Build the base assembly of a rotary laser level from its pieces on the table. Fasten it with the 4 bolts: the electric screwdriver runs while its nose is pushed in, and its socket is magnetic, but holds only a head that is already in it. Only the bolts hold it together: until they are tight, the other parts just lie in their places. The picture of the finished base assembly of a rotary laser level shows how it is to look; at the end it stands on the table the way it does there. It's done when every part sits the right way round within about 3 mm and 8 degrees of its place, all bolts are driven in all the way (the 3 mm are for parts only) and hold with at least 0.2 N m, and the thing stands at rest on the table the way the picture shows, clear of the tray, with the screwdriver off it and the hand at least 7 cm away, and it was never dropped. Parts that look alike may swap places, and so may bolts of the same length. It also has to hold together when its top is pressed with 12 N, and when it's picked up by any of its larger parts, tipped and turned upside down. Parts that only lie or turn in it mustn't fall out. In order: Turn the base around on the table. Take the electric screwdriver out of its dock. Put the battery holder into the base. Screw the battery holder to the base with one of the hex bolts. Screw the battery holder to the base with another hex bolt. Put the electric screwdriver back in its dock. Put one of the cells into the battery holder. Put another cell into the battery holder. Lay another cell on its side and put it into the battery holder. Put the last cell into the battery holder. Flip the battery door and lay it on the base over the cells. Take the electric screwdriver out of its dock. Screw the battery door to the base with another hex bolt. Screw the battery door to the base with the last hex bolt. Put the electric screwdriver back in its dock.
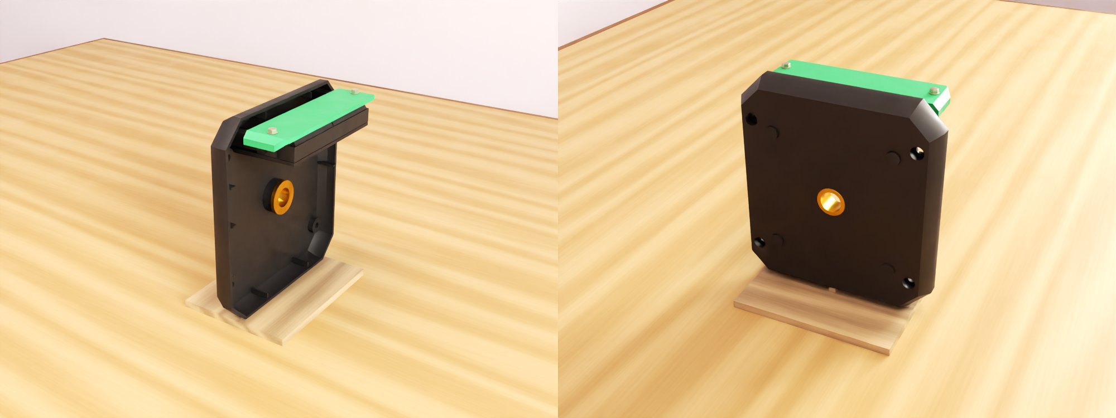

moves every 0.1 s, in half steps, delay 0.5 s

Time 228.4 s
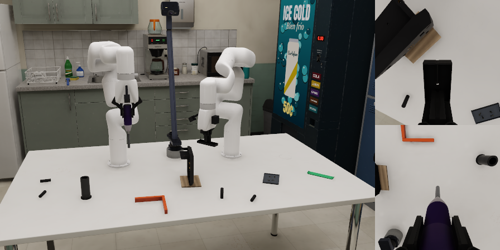C516 R435601650500600500402500482036e394554747 L524638675501600500565499576000e568550768

L471530494500524502500
L488536498500510500500
L496524501
L498506500
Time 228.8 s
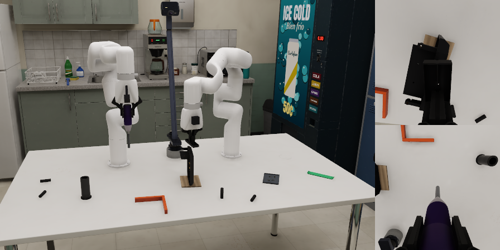C516 R435601650500600500402500482036e394554747 L505637671500600500595500533000e562551758

L500498498
hold
hold
hold
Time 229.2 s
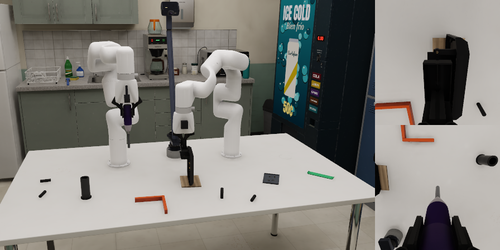C516 R435601650500600500402500482036e394554747 L497643669500600501599500510000e557552752

hold
hold
hold
hold
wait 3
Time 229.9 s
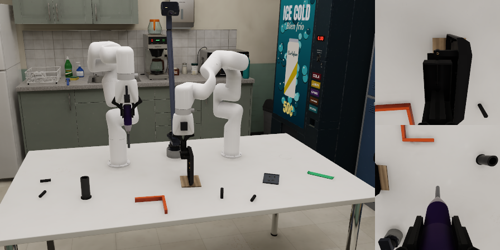C516 R435601650500600500402500482036e394554747 L497644669500600500599500510000e557552752

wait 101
L500504500498500502500
L502510500
L504512503498500502500
L502510500498500502500
L500506500
L500504500
hold
hold
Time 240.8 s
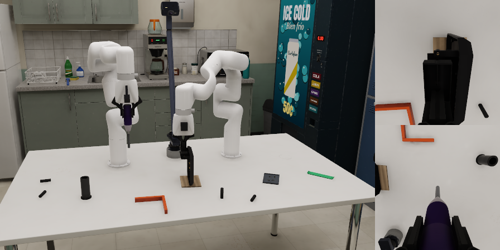C516 R435601650500600500402500482036e394554747 L497645669500600499599500510000e557552752

hold
hold
hold
hold
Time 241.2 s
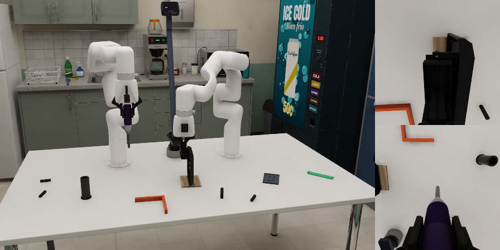C516 R435601650500600500402500482036e394554747 L497646669499600498599501510000e558552752

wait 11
L500500500498500498500
L498500500499500496500
hold
hold
hold
hold
hold
hold
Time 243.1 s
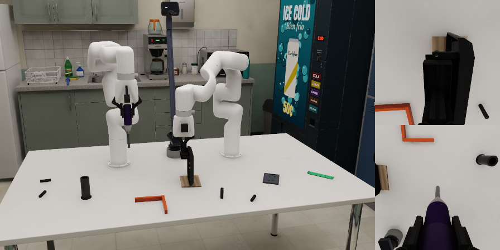C516 R435601650500600500402500482036e394554747 L497646669501600498599500510000e557552752

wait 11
L502500500503500505500
L502498500505500507500
hold
L498500502
hold
hold
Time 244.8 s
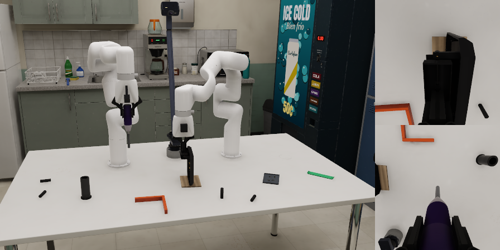C516 R435601650500600500402500482036e394554747 L497646669500600498599500510000e557552752

hold
hold
hold
hold
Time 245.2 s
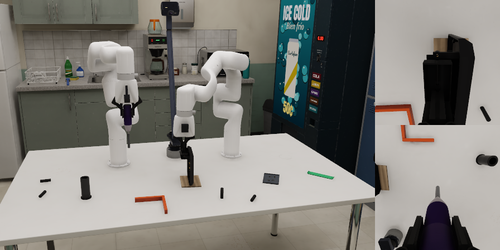C516 R435601650500600500402500482036e394554747 L497646669498600500599502510000e558552752

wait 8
L500502500
hold
L500504500
L500504500
hold
L500502500
L500502500
L500504500
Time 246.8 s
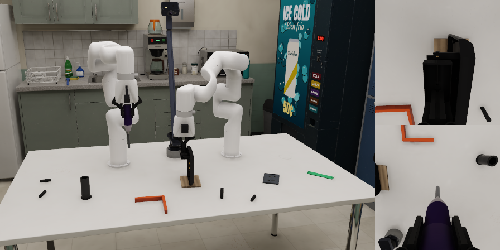C516 R435601650500600500402500482036e394554747 L497646669498600500599502510000e558552752

L500504500
hold
L500502500
L500504500
